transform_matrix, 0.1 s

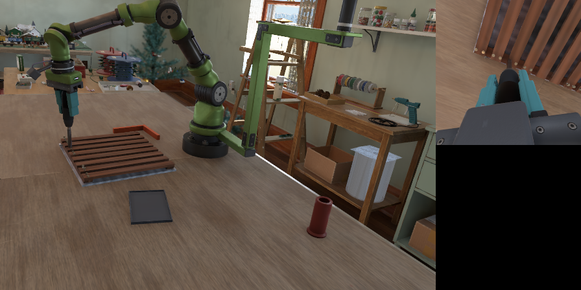R 449 -70 148, -10 -7 -99, -59 80 0, 31. Camera 584 1042 476, -49 -80 -36, -87 48 11
matrix: -0.798 -0.595 -0.096 0.449 -0.591 0.804 -0.071 -0.070 0.119 0.000 -0.993 0.148; gripper: 0.031

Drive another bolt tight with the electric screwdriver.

matrix: -0.799 -0.594 -0.096 0.449 -0.589 0.804 -0.074 -0.070 0.122 -0.002 -0.993 0.144; gripper: 0.000
